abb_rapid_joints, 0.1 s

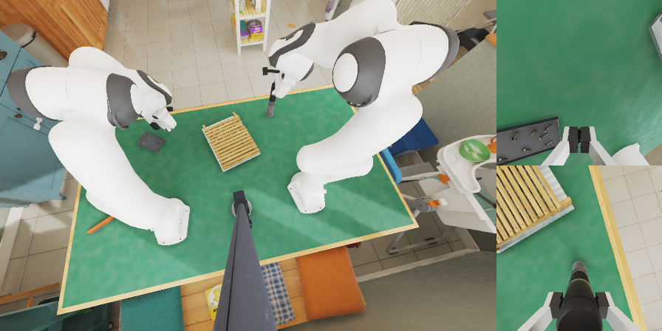R joints -16 0 19 140 38 39 -101, 555 -292 216, 11 40 -91, 97 -26 0, 36. L joints 35 24 -33 133 34 48 -61, 518 332 77, -25 -20 -95, -54 -79 31, 3. Camera -105 -11 887, 35 -7 -93, -21 -98 0
T_ROB_R: MoveAbsJ [-15.8,-0.1,19.4,139.6,38.3,38.7,-101.5], vmax, fine, tool0;
T_ROB_R: g_MoveTo 35.9;
T_ROB_L: MoveAbsJ [34.8,23.5,-33.2,132.6,33.9,48.0,-60.5], vmax, fine, tool0;
T_ROB_L: g_MoveTo 2.5;

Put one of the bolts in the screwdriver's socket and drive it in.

T_ROB_R: MoveAbsJ [-15.9,-1.6,19.3,139.2,37.5,40.5,-100.2], vmax, fine, tool0;
T_ROB_R: g_MoveTo 0.0;
T_ROB_L: MoveAbsJ [36.6,25.1,-32.1,128.6,37.0,56.1,-51.4], vmax, fine, tool0;
T_ROB_L: g_MoveTo 5.3;
